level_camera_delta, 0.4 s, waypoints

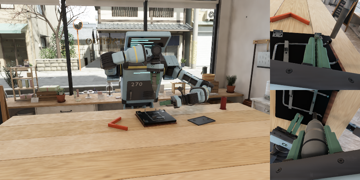R 132 199 1183, 0 100 0, -69 0 73, 37. L 171 338 1141, -98 18 3, 2 -1 100, 3. Base. Camera 1201, 0 21 98, 100 1 0

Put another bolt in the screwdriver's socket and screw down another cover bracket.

R444465463500500500490 L437500501500500500497 B500500500
